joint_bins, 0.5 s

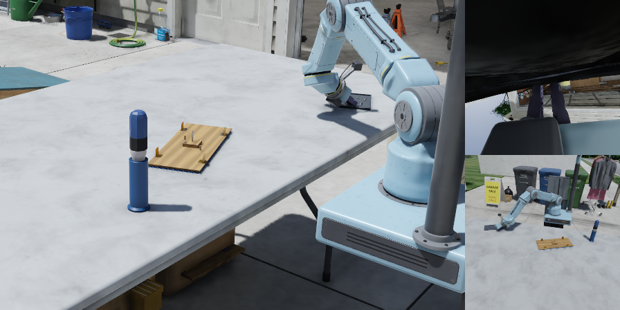R joints 34 65 -9 77 -88 52 -65, 501 -534 17, -22 -79 -58, 96 -27 0, 11. Torso joints 461. Base. Camera -467 1405 680, 55 -75 -37, -80 -60 4

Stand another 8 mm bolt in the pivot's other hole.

128 128 128 128 128 128 128 0 128 128 128 128
